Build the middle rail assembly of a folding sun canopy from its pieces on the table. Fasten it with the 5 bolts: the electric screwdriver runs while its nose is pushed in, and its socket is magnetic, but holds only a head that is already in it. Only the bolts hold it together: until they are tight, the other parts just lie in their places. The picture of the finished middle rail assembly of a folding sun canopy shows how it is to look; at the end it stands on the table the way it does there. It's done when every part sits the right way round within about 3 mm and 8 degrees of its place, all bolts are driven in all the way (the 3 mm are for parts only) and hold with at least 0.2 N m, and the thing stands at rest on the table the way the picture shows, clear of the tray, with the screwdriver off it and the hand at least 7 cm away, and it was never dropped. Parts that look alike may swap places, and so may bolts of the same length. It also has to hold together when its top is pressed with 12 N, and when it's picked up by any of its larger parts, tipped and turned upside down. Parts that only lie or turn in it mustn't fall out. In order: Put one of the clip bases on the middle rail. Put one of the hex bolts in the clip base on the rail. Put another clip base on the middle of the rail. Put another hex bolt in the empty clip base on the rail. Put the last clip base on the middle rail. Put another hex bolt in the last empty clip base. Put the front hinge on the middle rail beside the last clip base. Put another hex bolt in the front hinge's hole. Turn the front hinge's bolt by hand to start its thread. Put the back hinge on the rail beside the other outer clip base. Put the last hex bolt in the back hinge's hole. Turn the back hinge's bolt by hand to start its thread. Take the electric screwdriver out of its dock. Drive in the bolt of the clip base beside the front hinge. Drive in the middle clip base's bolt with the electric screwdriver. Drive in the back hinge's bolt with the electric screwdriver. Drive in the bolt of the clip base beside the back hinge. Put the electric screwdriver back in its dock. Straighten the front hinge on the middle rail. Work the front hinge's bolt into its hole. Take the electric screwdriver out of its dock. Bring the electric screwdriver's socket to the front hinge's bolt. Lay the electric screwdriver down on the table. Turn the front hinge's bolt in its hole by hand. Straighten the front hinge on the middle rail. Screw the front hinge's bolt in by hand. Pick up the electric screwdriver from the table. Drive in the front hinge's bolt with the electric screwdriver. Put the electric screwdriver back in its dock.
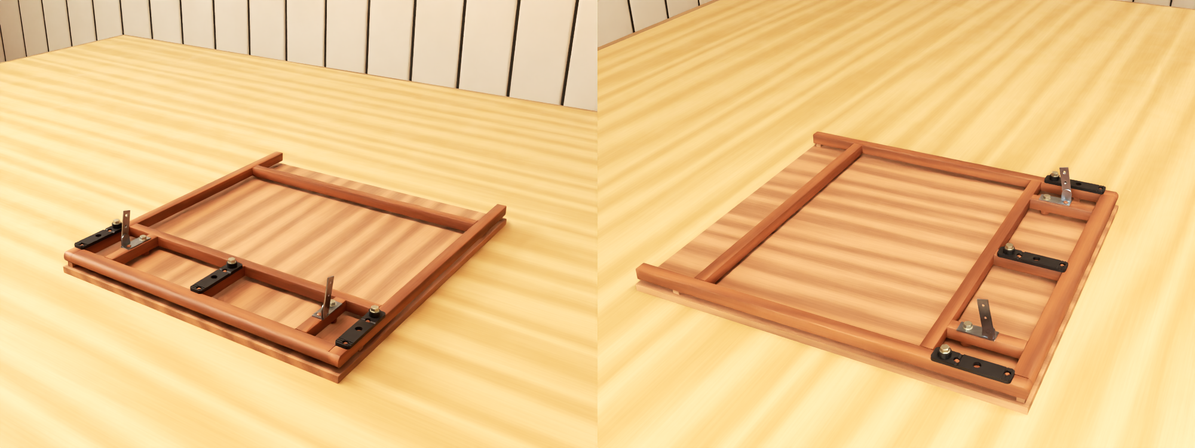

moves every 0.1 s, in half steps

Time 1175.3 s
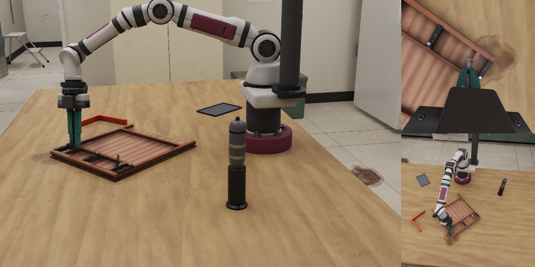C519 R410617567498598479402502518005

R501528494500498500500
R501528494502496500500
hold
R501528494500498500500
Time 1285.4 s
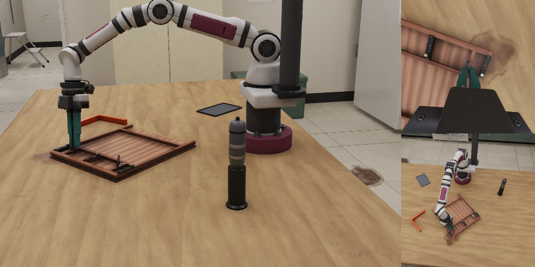C519 R410617566498598478410508542005

hold
hold
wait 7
R503522497502498500500
hold
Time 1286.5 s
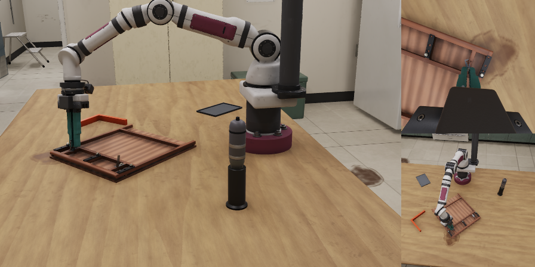C519 R410617566498598479409507541005

R502522498500496500500
R501522496500496500500
hold
R501524496
hold
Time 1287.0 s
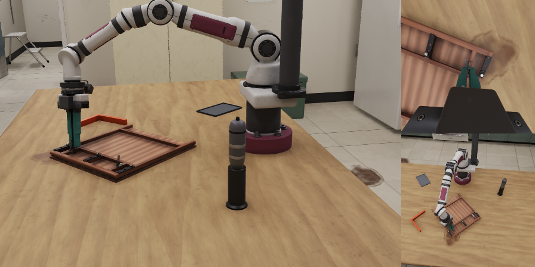C519 R410617566499598479408507540005

R501524496500496500500
hold
hold
R501524496502498502500
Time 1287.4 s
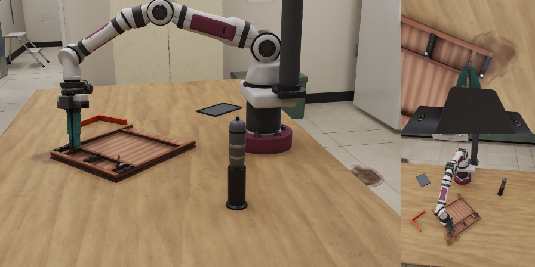C519 R410617566499598478408507538005

hold
R503524497
R503524497500496500500
hold
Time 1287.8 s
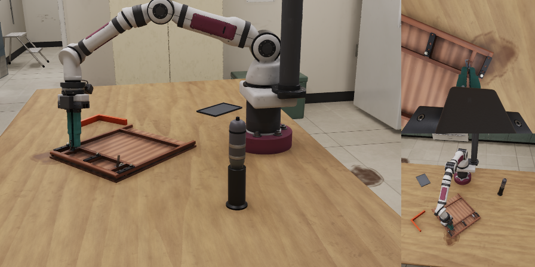C519 R410617566498598479407506537005

hold
hold
R503524497500496500500
hold
R501524496
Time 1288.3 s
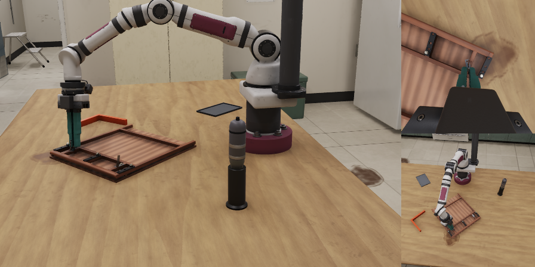C519 R410617566498598478407506536005

hold
R500524498502496500500
hold
hold
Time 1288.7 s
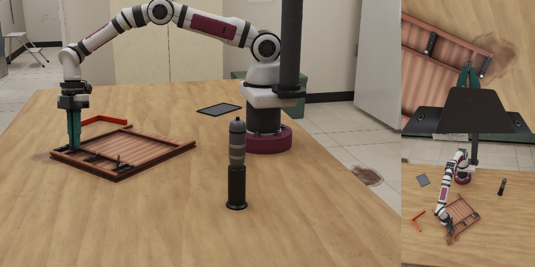C519 R410617566498598479406506535005

R502524498
R502524498502498500500
hold
R500524498500496500500
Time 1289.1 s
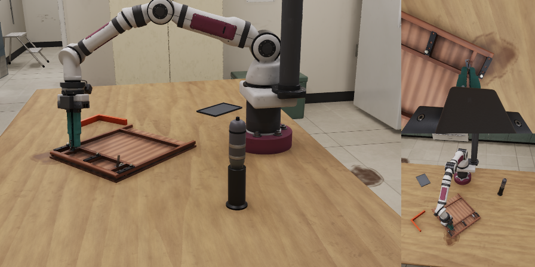C519 R410617566498598479406506534005

hold
hold
R500524498502498500500
hold
R500524498502496500500
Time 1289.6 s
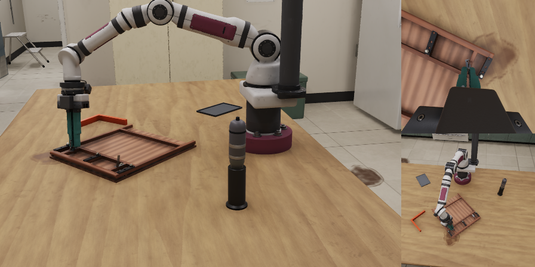C519 R410617566499598478406506533005

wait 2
R500522498502498500500
hold
R500524498502496502500
hold
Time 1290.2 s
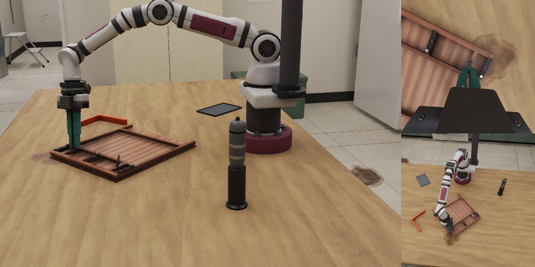C519 R410617566498598478405505531005

hold
hold
R500522498
R500522498502496500500
hold
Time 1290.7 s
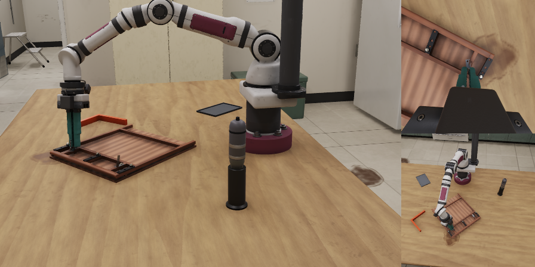C519 R410617566498598479405505530005

hold
R500522498500498500500
hold
R500522498502498500500
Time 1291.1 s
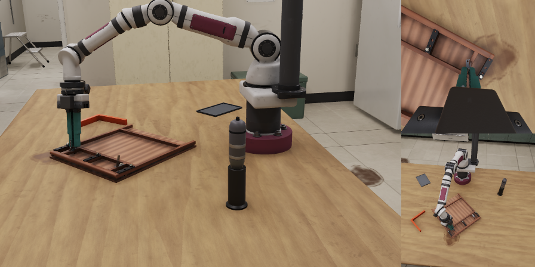C519 R410617566498598478404505529005

hold
hold
hold
hold
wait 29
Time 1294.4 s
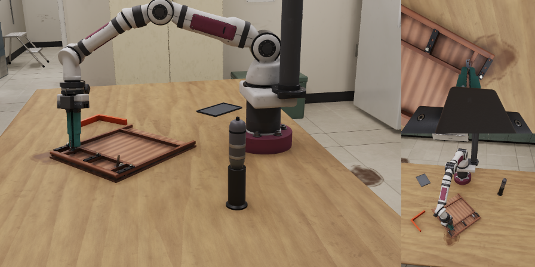C519 R410617566498598479404505529005

hold
R502522498500498500509
R502516500
R502510500502504498500
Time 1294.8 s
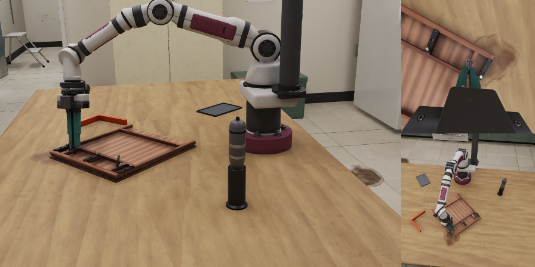C519 R410617566498598478404505528006

R502508500502536492500
R502508500500570484500
R502508498499586479509
R502508498499590479500
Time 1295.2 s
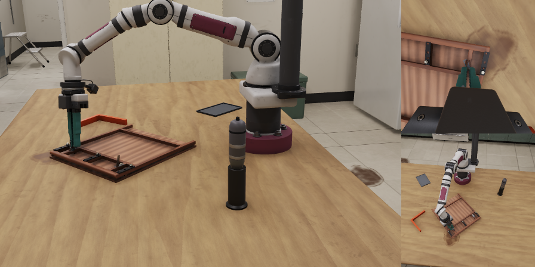C519 R411617566499598479423513563006

R502508498501592480500
R502508498501586480500
R500508498499554487500
R500508500499522494500
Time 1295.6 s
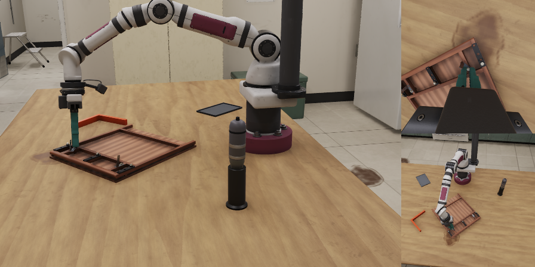C519 R411617565499598479469520593006

R500508500500506498500
hold
hold
hold
R500508500500500500490
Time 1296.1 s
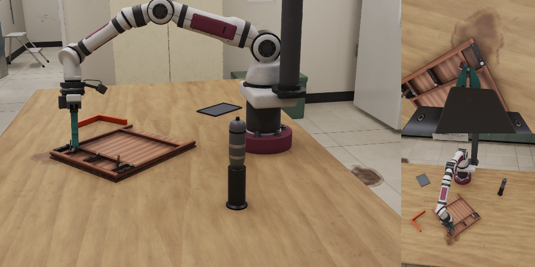C519 R411617565499598479472520594006

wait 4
R500510500
R500512498
R500516498
R500518498
R500520498
R500524498
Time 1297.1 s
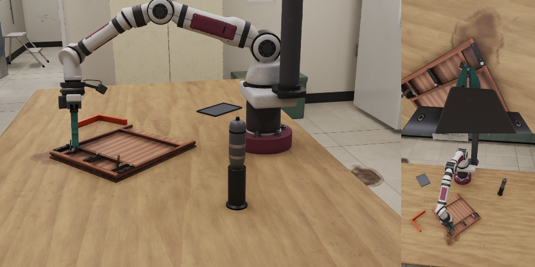C519 R411617565499598478471521594005

hold
hold
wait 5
R500524498503476505500
R500524498503434515500
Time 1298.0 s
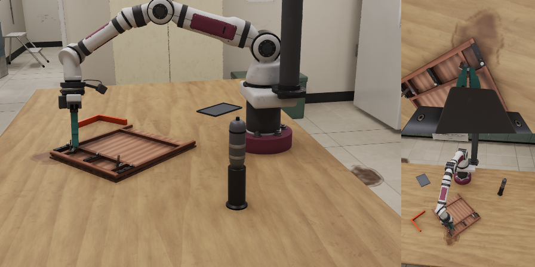C519 R411617565499598478466520592005

R498524498503404523500
R500524498502392525500
R500524498502390525500
R500524500503388523500
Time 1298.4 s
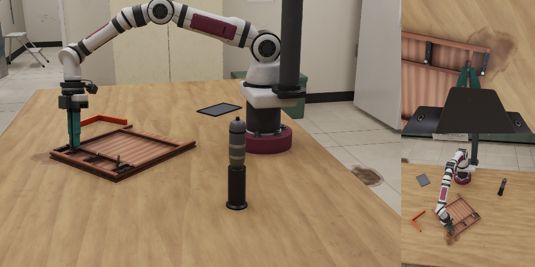C519 R410617565498598478412508546005

R498524500502388525500
R498524500502388525500
R498524498503414521500
R498524498502456511500
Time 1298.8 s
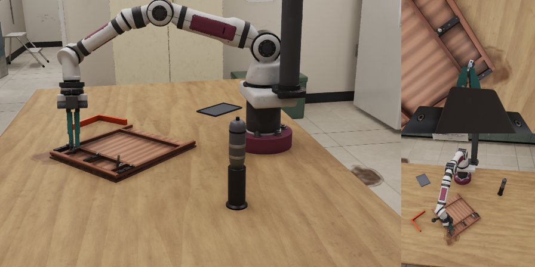C519 R410617566499598478403493475005

R500524498501486504500
hold
hold
R500524498
hold
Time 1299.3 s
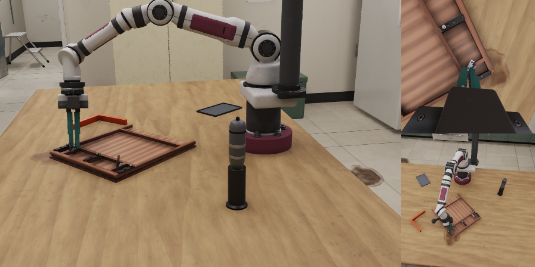C519 R410617566498598478405491470005

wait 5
R500522498502498500509
R500516500
R502508502502506498500
R502508502502538492500
R502508502502568484500
